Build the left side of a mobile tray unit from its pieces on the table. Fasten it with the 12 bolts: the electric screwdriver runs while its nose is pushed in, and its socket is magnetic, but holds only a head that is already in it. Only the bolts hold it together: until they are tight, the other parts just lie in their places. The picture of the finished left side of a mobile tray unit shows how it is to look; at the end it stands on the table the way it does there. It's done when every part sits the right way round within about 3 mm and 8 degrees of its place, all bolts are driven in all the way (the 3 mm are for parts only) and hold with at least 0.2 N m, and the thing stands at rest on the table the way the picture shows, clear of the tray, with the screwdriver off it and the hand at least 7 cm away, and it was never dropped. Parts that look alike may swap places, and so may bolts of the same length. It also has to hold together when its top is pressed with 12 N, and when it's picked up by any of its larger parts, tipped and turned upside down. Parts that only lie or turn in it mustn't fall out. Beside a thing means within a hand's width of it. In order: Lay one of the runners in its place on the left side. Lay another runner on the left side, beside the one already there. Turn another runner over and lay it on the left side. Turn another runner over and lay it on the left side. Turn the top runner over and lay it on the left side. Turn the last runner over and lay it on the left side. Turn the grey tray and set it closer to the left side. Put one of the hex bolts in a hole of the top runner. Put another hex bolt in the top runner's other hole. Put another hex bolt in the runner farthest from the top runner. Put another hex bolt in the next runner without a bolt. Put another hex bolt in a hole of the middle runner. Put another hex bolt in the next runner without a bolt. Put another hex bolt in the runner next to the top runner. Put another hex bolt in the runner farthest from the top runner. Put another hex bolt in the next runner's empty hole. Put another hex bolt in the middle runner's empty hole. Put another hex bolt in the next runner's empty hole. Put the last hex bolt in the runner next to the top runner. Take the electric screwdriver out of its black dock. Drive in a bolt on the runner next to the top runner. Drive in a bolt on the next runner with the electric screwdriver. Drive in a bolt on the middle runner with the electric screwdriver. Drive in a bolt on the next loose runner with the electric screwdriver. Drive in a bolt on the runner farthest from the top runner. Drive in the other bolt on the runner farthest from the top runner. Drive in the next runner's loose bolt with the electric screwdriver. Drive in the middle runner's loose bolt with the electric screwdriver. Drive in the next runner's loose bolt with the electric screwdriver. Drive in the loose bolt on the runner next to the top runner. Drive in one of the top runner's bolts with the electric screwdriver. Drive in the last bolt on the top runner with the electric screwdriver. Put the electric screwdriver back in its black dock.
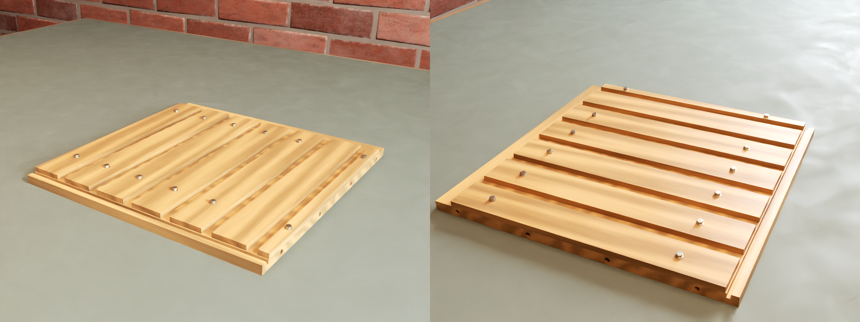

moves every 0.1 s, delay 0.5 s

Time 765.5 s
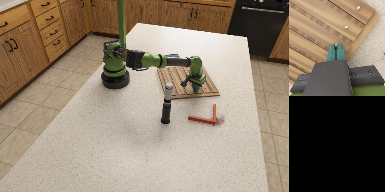C540 R574685479524593526575500434006e489611439

hold
hold
hold
hold
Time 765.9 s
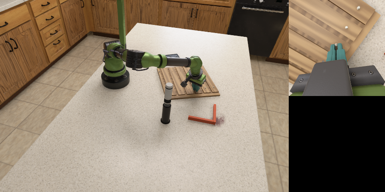C540 R574685479524593526575500434006e489611439

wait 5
R500500500500500500514
R500500500500500500508
hold
hold
hold
hold
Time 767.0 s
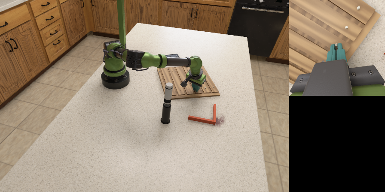C540 R574685479524593526575500434006e489611439

hold
R500500500500500500504
hold
hold
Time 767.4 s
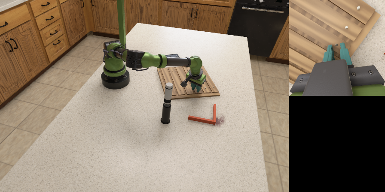C540 R574685479524593526575500434020e489611439

R500498500
R500495501
R499491504499499501500
R496487510497497503500
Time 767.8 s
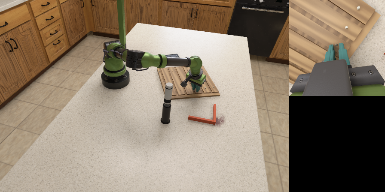C540 R574685479524593526575500434014e489611439

R493485519494495505500
R489486530491492507500
R485488539488489509500
R483491545485487510500e529476536
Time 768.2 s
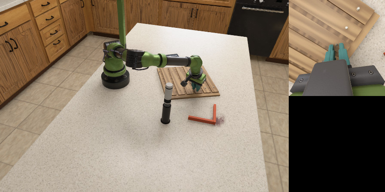C540 R574683480523594526575500434014e489610440

R484493548483486510500
R485496550483486510500
R486497550482486509500
R485498549481486508500e531492556
